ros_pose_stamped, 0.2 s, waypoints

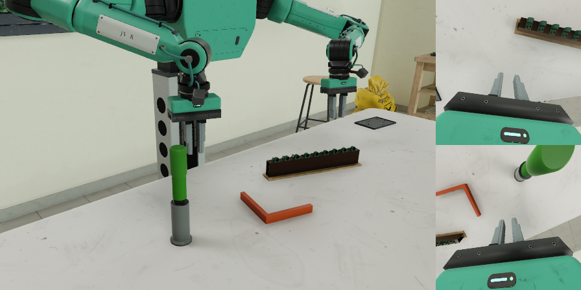R 505 -399 171, 0 0 -100, -36 -93 0, 15. L 482 217 126, 9 -3 -100, -34 -94 0, 24. Base. Camera 1161 -896 500, -70 61 -36, 65 76 0
right_pose: {position: {x: 0.5046, y: -0.3991, z: 0.1710}, orientation: {x: 0.983, y: -0.183, z: -0.001, w: 0.001}}
right_gripper: {position: 0.0155}
left_pose: {position: {x: 0.4815, y: 0.2172, z: 0.1264}, orientation: {x: 0.984, y: -0.171, z: 0.048, w: 0.009}}
left_gripper: {position: 0.0240}
base: {forward: 0.0000, left: 0.0000, turn_left: 0.000}

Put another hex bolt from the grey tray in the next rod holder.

left_pose: {position: {x: 0.4766, y: 0.2735, z: 0.1272}, orientation: {x: 0.985, y: -0.172, z: -0.008, w: -0.001}}
base: {forward: -0.0001, left: 0.0002, turn_left: 0.000}
